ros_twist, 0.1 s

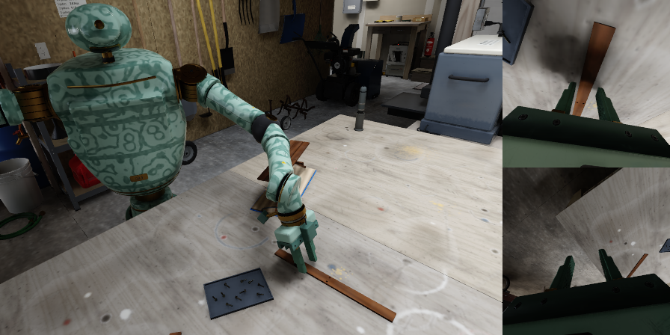R 459 -298 283, 25 3 -97, -18 98 -1, 46. L 652 413 23, 28 18 -94, -53 85 0, 38. Base. Camera 1138 162 601, -85 21 -48, 28 96 -6

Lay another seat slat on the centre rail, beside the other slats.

right_twist: {linear: {x: 0.000, y: 0.000, z: 0.000}, angular: {x: 0.00, y: 0.00, z: 0.00}}
right_gripper: {position: 0.046}
left_twist: {linear: {x: 0.000, y: 0.003, z: -0.006}, angular: {x: 0.00, y: 0.00, z: 0.00}}
left_gripper: {position: 0.041}
cmd_vel: {linear: {x: 0.000, y: 0.000}, angular: {z: 0.00}}
